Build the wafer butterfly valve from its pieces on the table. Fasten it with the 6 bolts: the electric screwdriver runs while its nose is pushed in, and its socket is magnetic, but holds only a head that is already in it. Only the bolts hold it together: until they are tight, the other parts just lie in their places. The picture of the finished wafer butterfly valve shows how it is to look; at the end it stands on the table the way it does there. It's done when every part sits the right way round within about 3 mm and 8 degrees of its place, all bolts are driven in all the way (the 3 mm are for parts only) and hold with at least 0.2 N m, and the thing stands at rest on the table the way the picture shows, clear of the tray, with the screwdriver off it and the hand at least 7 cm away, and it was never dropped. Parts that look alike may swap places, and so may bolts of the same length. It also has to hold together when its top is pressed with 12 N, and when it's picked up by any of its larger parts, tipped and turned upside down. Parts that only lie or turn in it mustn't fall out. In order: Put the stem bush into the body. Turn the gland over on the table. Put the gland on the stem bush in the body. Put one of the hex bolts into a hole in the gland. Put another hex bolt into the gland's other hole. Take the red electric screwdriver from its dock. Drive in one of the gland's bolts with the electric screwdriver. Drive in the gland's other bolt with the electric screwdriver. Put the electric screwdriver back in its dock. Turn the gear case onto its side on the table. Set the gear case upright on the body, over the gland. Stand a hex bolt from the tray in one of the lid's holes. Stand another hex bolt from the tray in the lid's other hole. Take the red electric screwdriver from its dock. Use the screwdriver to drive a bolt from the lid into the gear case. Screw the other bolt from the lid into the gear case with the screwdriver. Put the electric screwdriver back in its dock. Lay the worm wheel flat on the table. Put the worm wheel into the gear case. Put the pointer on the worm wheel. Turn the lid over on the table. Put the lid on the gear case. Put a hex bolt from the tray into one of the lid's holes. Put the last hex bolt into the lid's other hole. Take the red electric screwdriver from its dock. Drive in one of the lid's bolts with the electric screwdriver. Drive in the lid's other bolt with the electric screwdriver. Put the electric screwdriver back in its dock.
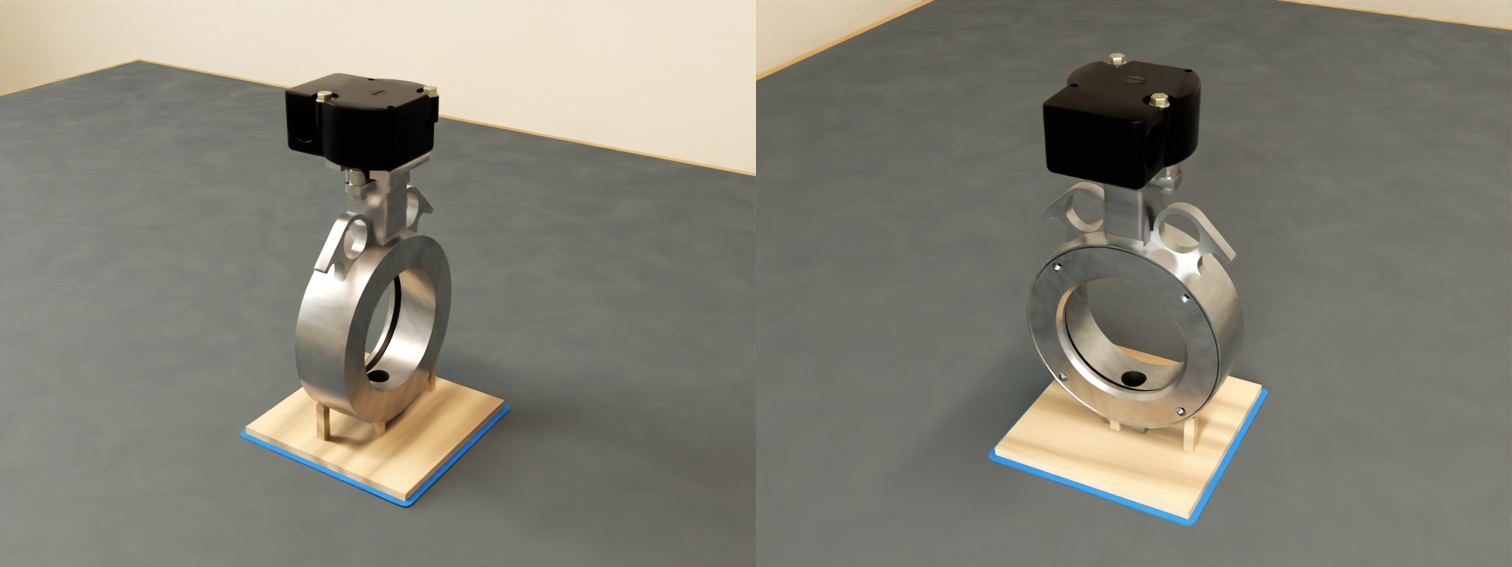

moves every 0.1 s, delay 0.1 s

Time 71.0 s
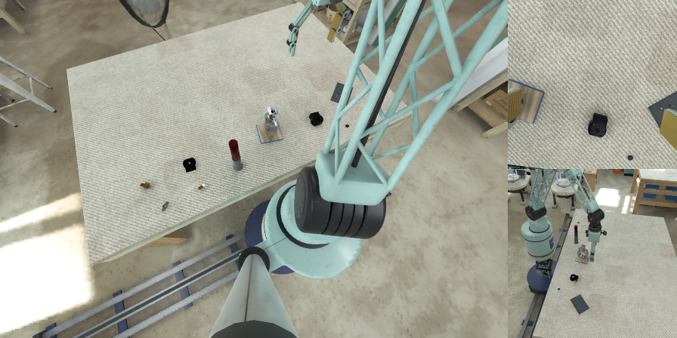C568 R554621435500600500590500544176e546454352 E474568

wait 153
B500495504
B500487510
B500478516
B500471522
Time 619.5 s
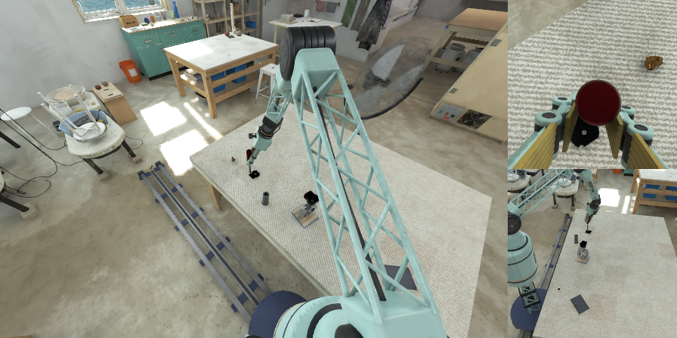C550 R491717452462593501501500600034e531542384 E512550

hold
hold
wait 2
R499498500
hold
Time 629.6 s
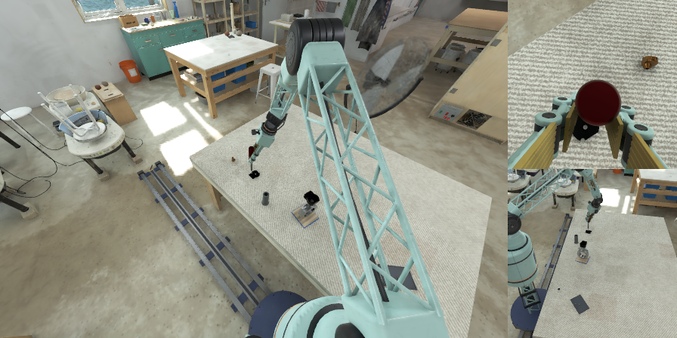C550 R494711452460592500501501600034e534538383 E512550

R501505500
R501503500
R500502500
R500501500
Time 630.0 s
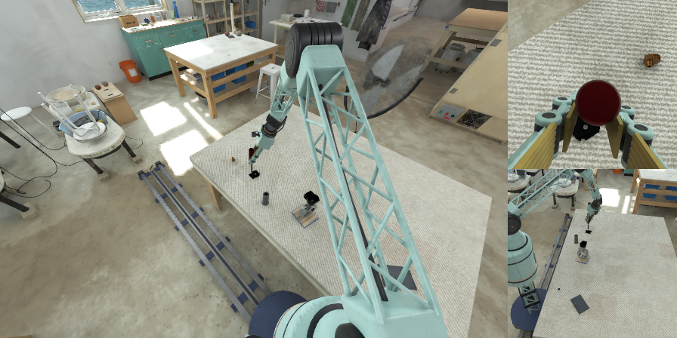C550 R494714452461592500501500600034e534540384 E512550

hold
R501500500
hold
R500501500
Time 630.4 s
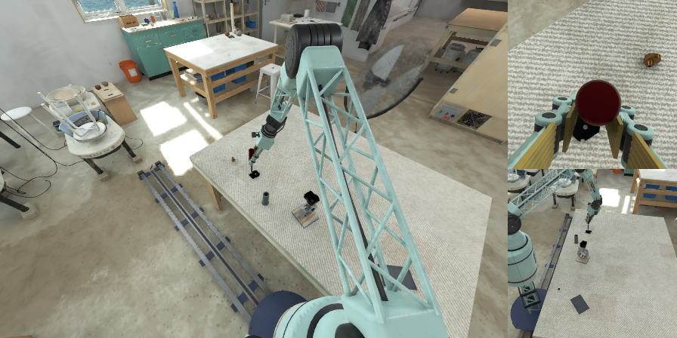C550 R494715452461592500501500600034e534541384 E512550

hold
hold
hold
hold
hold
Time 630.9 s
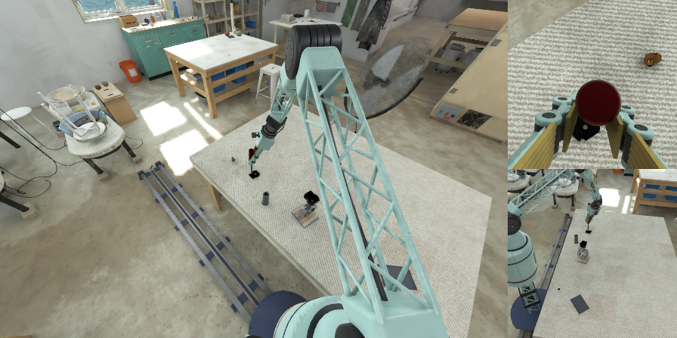C550 R494715452461592500501500600034e534541384 E512550

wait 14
R500499500
hold
R500500500
R500501500
hold
R499500500
hold
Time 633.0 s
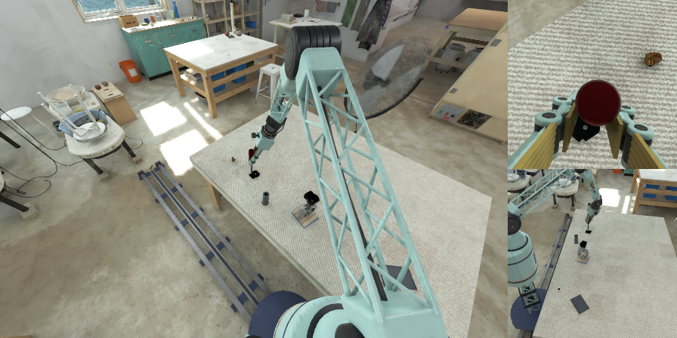C550 R494716452461592500501500600034e534542385 E512550

R500501500
hold
hold
R501501500
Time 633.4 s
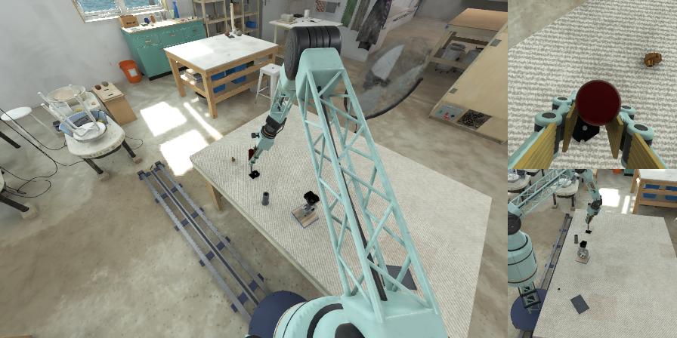C550 R493716452460592500501500600034e534542385 E512550

hold
R501501500
hold
hold
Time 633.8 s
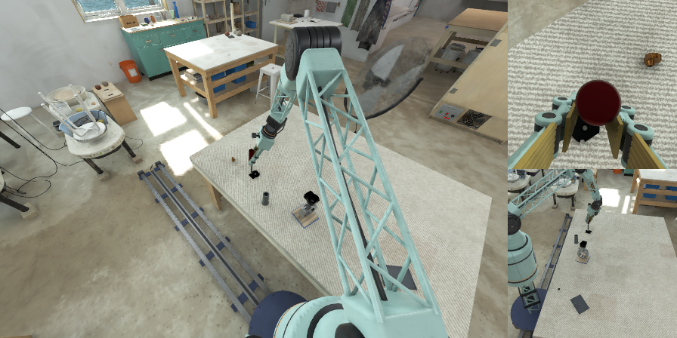C550 R494716452460592500501500600034e534542385 E512550

hold
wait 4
R500502500
R500503500
hold
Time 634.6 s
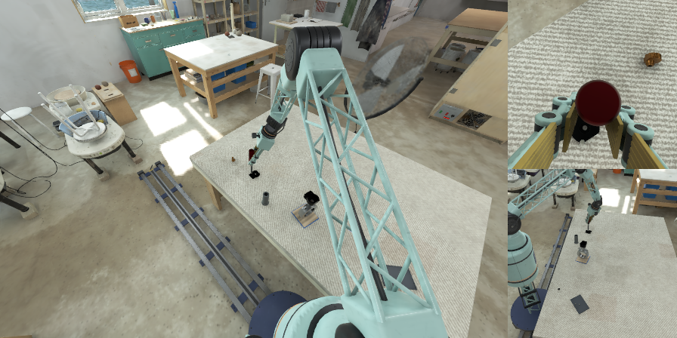C550 R494716452460592500501500600034e534542385 E512550

R501503500
hold
R500503500
R500504500
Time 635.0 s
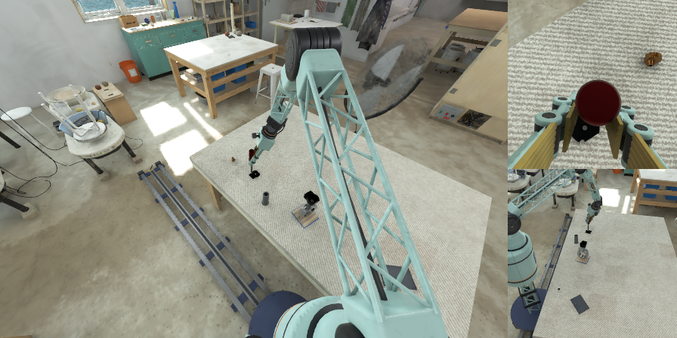C550 R494717452460592500501500600034e535543385 E512550

hold
hold
R500503499
R500504499
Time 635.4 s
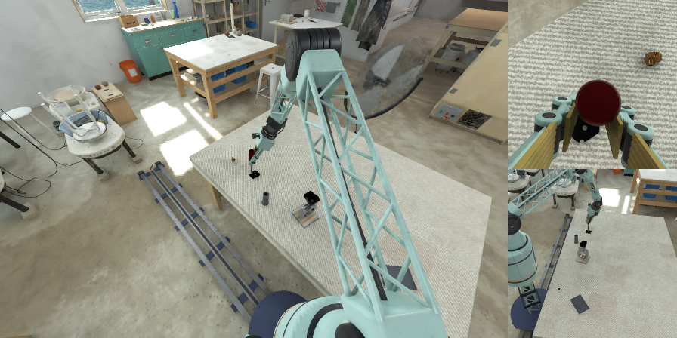C550 R494717452460592500501500600034e535543385 E512550

hold
R500504500500500499500
hold
hold
R500504499
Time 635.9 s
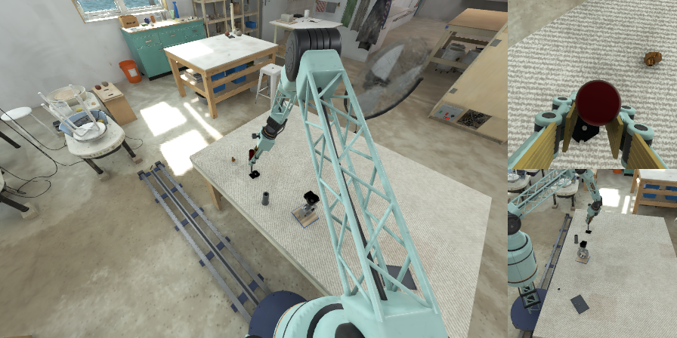C550 R494717452460591500501500600034e535543385 E512550

hold
hold
R500505500
hold
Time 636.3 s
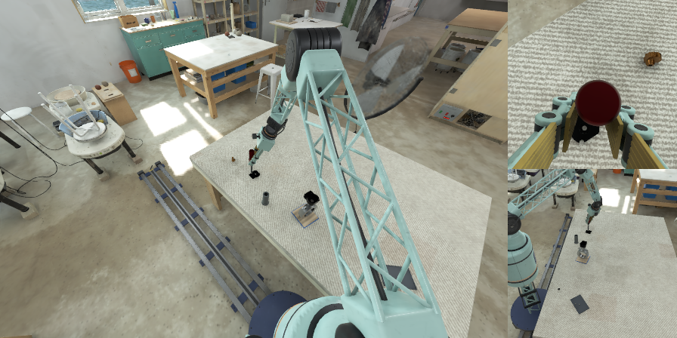C550 R494717452459591501501500600034e535543385 E512550

hold
R500504499
hold
hold
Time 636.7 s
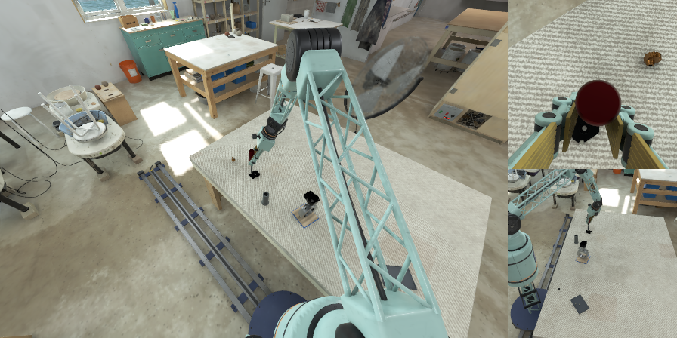C550 R494717452459591501501500600034e535543385 E512550

hold
hold
hold
hold
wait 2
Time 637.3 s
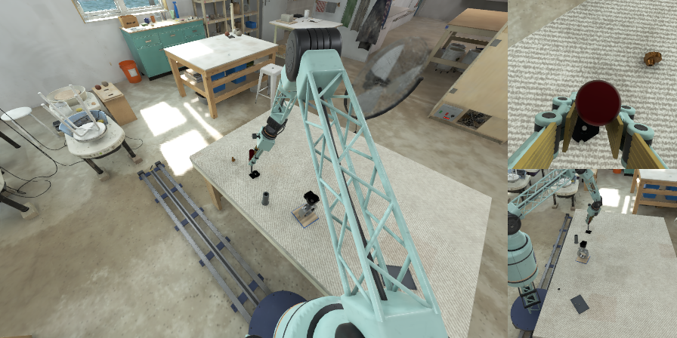C550 R494717452459591501501500600034e535543385 E512550

hold
R500501500
R500497500
R500494500
R500491499
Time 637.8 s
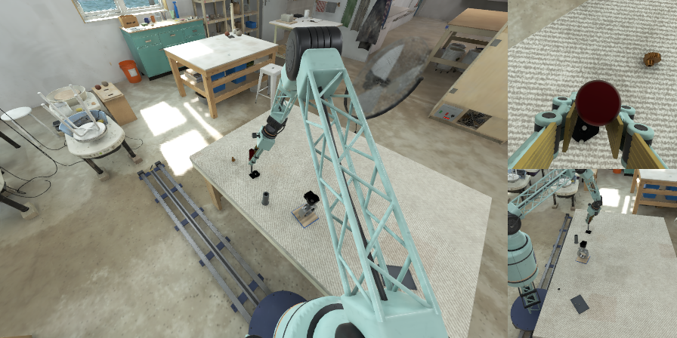C550 R494716452460592500501500600034e535542385 E512550

R500484500
R500477500
R500480500
R500487500
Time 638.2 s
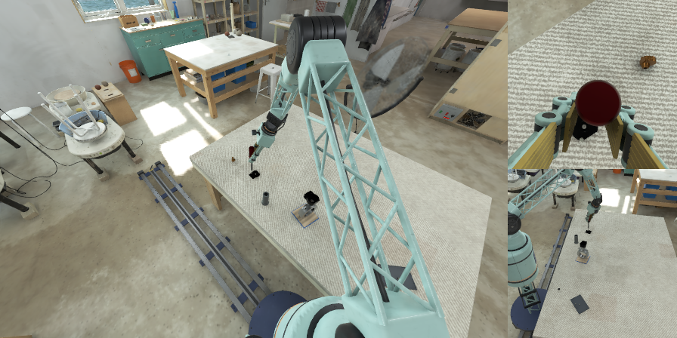C550 R494709452461592501501499600034e534537383 E512550

R500494501
hold
R500499500
hold
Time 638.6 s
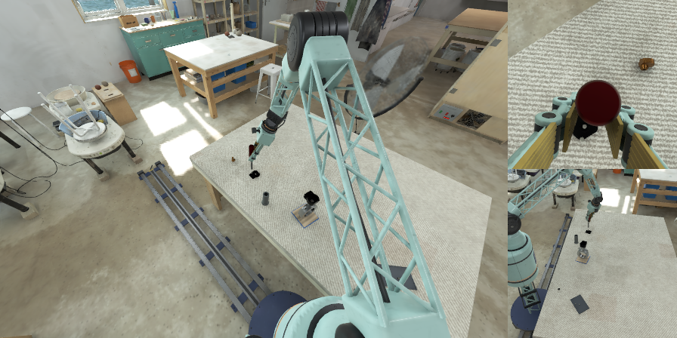C550 R494707452461592500501500600034e535535382 E512550

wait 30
R500500500
R497505501
R494511502
R493513502
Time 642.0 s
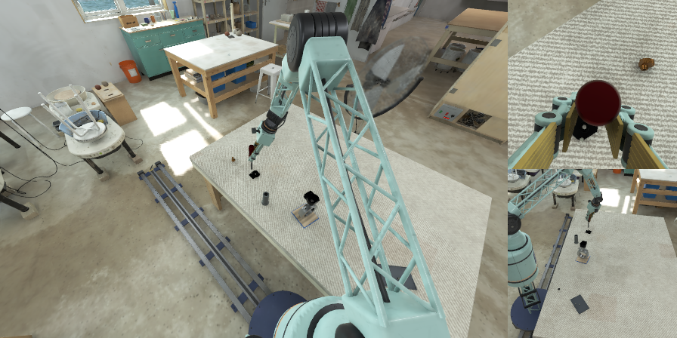C550 R494707452460592501501500600034e534536382 E512550

R494512502
R497509500
R499507500
R500504500
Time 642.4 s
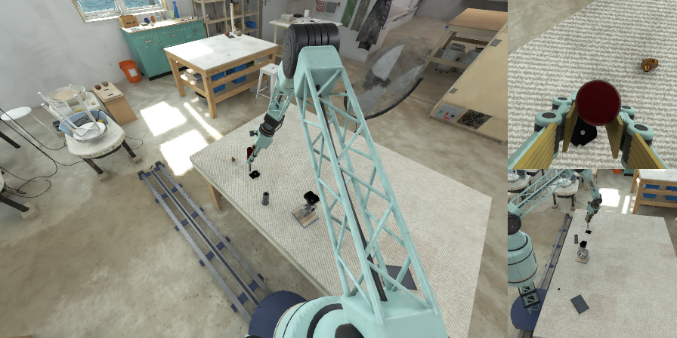C550 R491714453461592500501500600034e532541384 E512550

R500503500
R500502500
R500501500
R500501500
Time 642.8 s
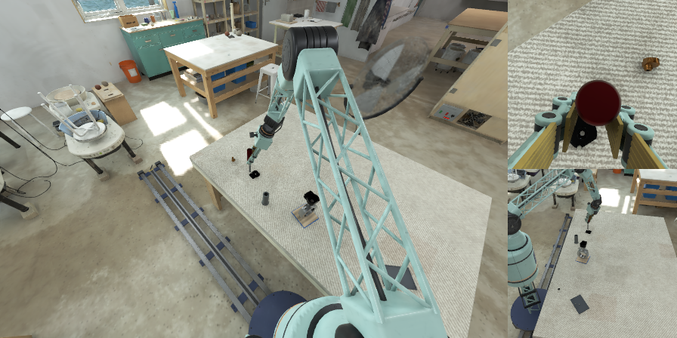C550 R491716453460592500501500600034e532542385 E512550

R500501500
R500500499
R500500499
hold
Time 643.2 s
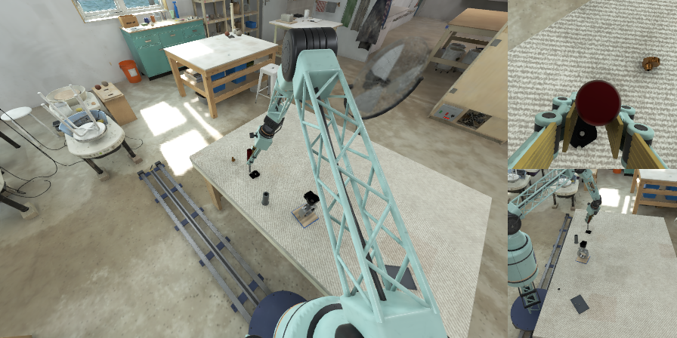C550 R491716453460592500501500600034e532543385 E512550

R502499500
R503499499
hold
R502499500
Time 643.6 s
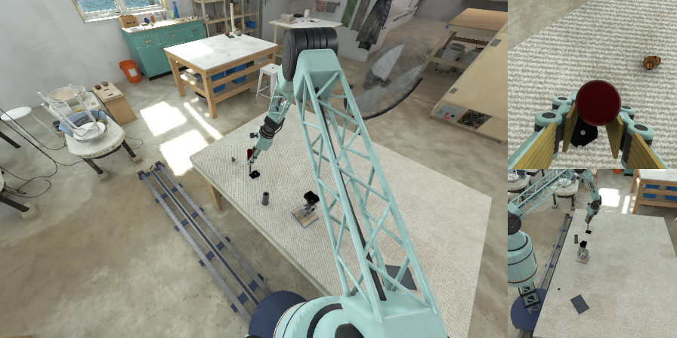C550 R491717453460592501501500600034e532543385 E512550

R502499500
hold
hold
hold
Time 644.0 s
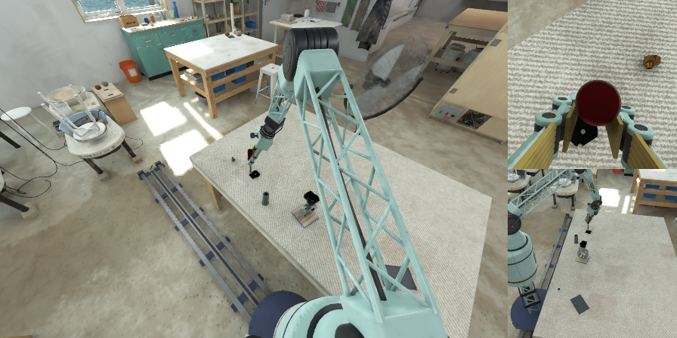C550 R492717453460592501501500600034e533543385 E512550

hold
R500498500
R499498500
hold
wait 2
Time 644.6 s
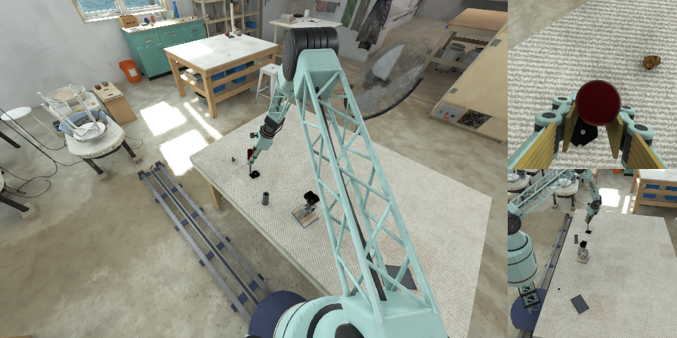C550 R492716453461592501501500600034e533542385 E512550

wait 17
R500497500
R500493501
R500487501
R501483500
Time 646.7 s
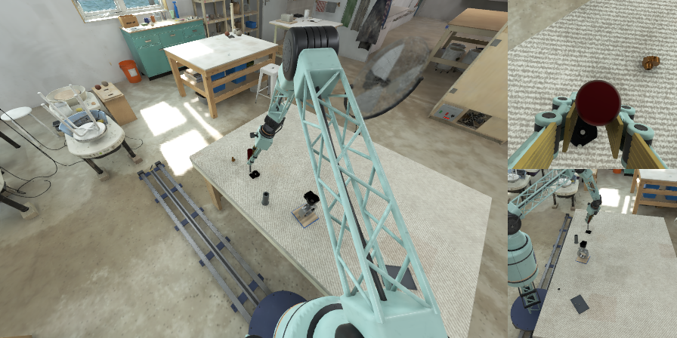C550 R491715453460592501501500600034e533542384 E512550

R503481499
R505483499
R506487499499500499500
R505496499
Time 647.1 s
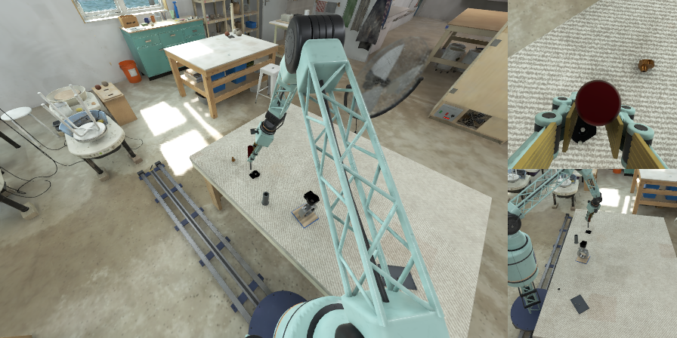C550 R493708453461592501501499600034e533536382 E512550

R503502499
R501503500
hold
hold
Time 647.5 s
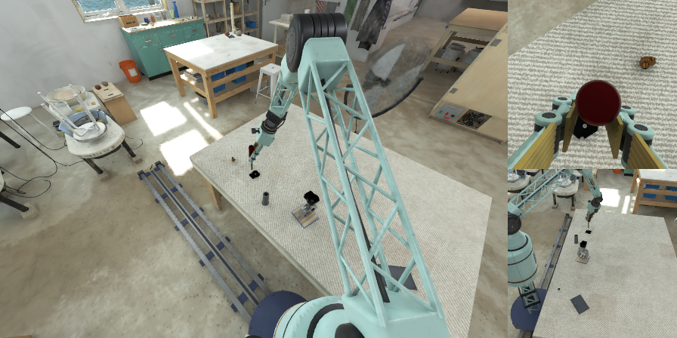C550 R494708452461592500501500600034e534536382 E512550

hold
hold
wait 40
R500501500
R500505500
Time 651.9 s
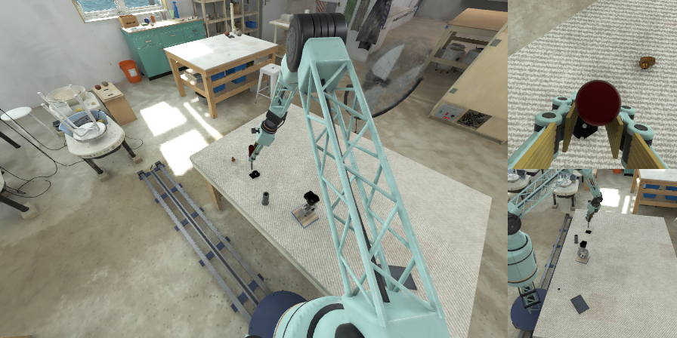C550 R494708452461592500501500600034e534535382 E512550

R500509500
R500509501
R500507501501500500500
R500505500
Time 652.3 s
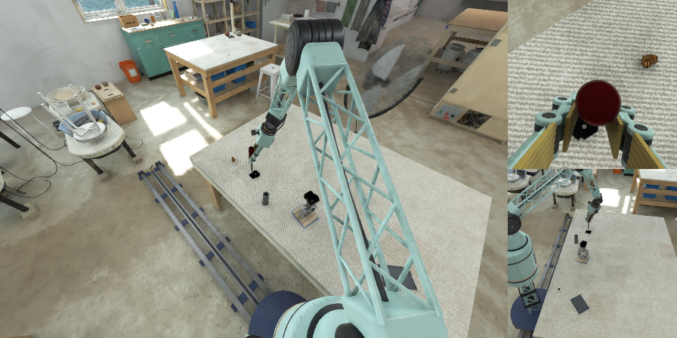C550 R494712453461592500501500600034e534538383 E512550

R500504499
R501503499
R501502500
R500501500
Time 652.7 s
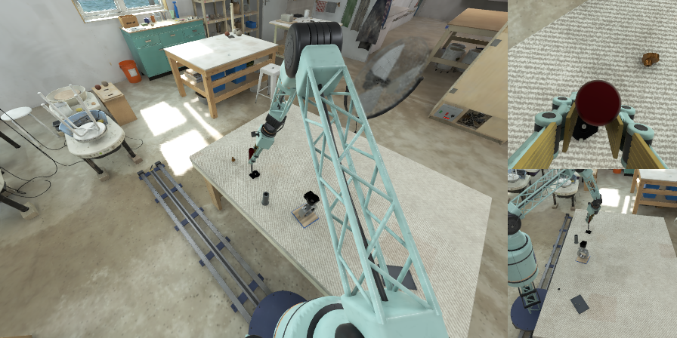C550 R494714452461592501501500600034e534540384 E512550

hold
R500500500
R500500500
R500501500
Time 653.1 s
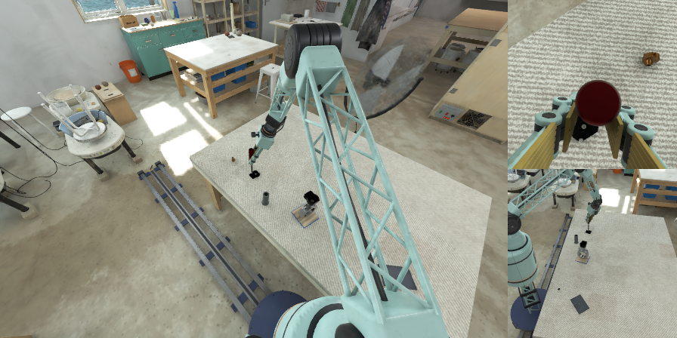C550 R494715453462592501501500600034e534540384 E512550

hold
R501499500
hold
hold
